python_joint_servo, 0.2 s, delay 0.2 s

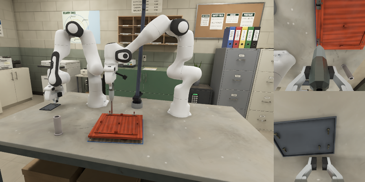R joints -52 11 -11 165 29 5 -182, 176 -672 45, 0 0 -100, -100 -2 0, 11. L joints 21 6 43 127 -6 48 -12, 294 -123 245, 1 0 -100, 98 18 0, 34. Camera 1290 263 494, -95 -20 -25, -21 98 3
right.servo_j([-0.903, 0.193, -0.184, 2.879, 0.499, 0.080, -3.176])
right.gripper.move(0.011)
left.servo_j([0.373, 0.099, 0.756, 2.219, -0.097, 0.846, -0.205])
left.gripper.move(0.034)

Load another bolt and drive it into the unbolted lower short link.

left.servo_j([0.374, 0.104, 0.755, 2.221, -0.101, 0.842, -0.203])
left.gripper.move(0.000)
